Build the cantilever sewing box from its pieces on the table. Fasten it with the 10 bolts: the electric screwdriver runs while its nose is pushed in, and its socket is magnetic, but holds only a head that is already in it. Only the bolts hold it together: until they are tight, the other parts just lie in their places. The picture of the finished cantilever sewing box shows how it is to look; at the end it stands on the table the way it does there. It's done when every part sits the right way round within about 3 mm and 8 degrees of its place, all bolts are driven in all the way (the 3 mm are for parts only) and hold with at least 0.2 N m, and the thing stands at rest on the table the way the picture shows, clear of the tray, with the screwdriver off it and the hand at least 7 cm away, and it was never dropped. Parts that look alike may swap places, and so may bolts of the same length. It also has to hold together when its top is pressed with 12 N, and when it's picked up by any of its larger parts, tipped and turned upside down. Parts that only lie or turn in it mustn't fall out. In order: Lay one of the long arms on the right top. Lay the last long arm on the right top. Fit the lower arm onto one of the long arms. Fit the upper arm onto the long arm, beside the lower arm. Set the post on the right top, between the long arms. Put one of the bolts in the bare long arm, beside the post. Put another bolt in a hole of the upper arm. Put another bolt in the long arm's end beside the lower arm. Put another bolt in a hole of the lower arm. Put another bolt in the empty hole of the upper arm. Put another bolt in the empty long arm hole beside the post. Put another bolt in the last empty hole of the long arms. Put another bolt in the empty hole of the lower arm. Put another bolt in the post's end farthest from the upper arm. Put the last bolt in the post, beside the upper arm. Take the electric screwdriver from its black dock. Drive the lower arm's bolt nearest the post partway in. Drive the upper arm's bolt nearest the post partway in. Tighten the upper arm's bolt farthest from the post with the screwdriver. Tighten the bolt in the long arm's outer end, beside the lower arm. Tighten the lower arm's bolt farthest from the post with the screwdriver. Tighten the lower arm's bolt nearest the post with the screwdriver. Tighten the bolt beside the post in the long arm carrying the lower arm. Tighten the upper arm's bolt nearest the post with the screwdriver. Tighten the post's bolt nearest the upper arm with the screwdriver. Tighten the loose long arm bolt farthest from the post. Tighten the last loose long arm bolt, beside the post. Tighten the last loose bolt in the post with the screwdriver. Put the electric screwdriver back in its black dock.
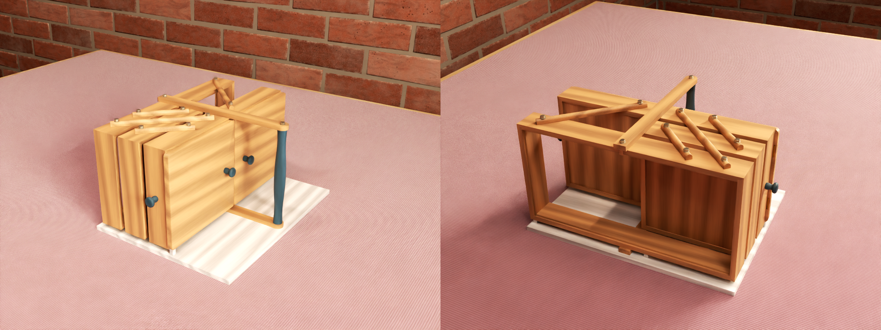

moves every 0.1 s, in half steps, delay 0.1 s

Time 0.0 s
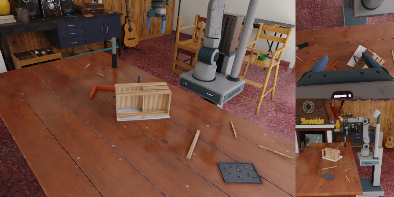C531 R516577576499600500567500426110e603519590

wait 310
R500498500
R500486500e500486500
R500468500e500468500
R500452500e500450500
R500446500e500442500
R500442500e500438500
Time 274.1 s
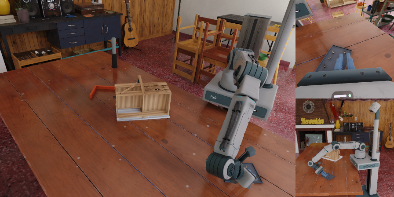C531 R605661383574558534541501409011e598579427

hold
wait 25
R500500500500500500503
R505504502
R512510504500500500495
R522516509
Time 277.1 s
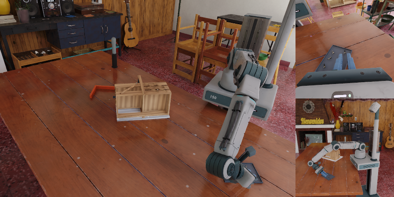C531 R605661383574558534541501409012e599579427

R528520513500498500500
R526518512
R518516508
R510510505
R508506504
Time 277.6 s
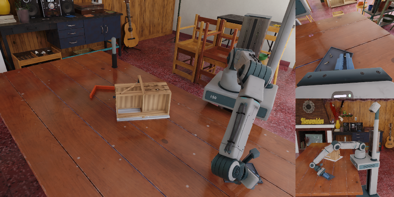C531 R611666385574558535542501409009e601578426

R508504504
R506506504
hold
R503502501
R500502500500500500497
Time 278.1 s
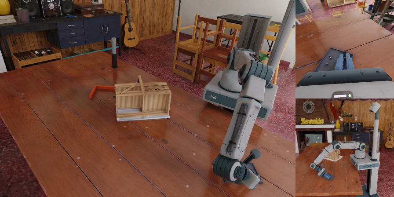C531 R612667386574558535542500409009e602578426

R500502500
hold
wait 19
R500494500
R501480497
R491462510496496508500
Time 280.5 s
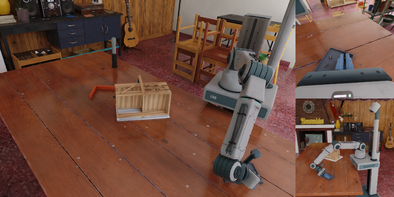C531 R612666386574558535542501409007e602577426

R475450531493490515500e524426512
R456450555491486521500
R444460572489484521500
R433466585488482524500
R431466590486482525500
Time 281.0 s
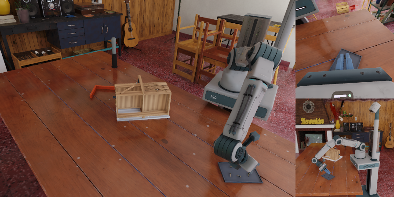C531 R603655398562570536550500414007e607555432

R434466591485482523500
R433468589487482522500e517422545
R434468586487482522500
R433466585485482523500
R431466583484482521500
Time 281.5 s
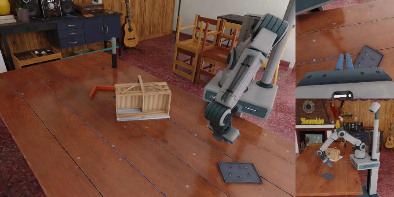C531 R586647420541585534563501422007e610535445

R430468582484482521500
R431468579482482520500
R432466581482482520500
R431464583482482520500e502446570
R433462583482484520500
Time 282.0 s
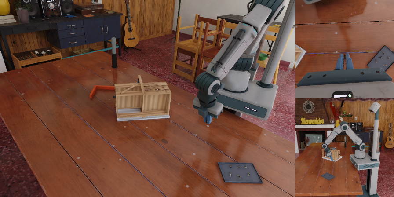C531 R569638440521595524574501433007e609519462

R434460582481484518500
R434460582480484516500
R434462580480482516500
R432462576480482516500
R432462576478484515500
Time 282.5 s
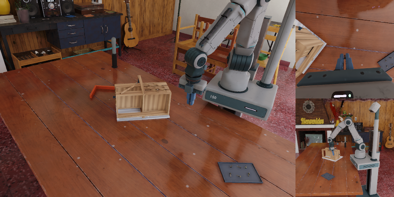C531 R552628461504600508583501444007e608508483

R431464579478484515500
R432470581478484515500
R434476580477482513500
R436484581477482513500
R438490585477484513500
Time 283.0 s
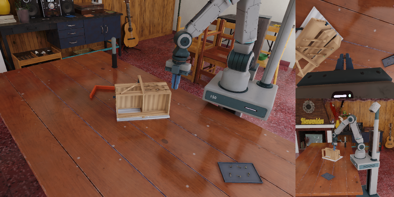C531 R535620481493599487590501457007e604505499

R440496586476484511500
R438500585476482509500
R439504578476482509500e431522521
R444510568476484509500
R462518546481488507500
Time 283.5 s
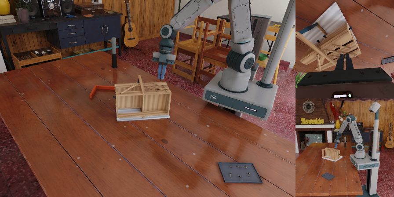C531 R519620502488593465595501470007e589509506

R481530522491492503500
R497526503496496501500
hold
hold
R500500500
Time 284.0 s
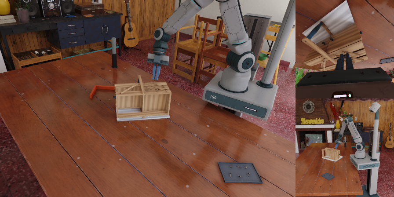C531 R516625506488590458597501475007e583512508

hold
hold
hold
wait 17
R500506500
R498512501
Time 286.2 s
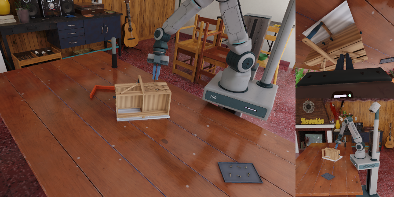C531 R516625506488590458597501475007e582512508

R498514501
R498510501
R500506500
R500504500
hold
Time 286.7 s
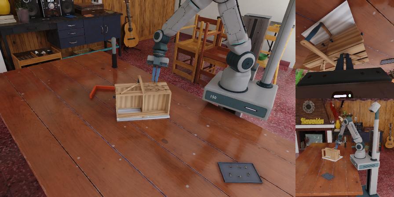C531 R515628506488590458597501475007e581513508

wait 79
R500502500
R500504500
R500506500
R500506500500500500505
hold
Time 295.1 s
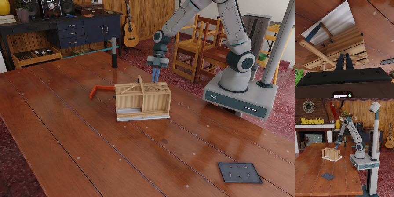C531 R515629506488590458597501475007e580513508

hold
R502490499
R502476499
R511464489508494499500
R523460476516488496500
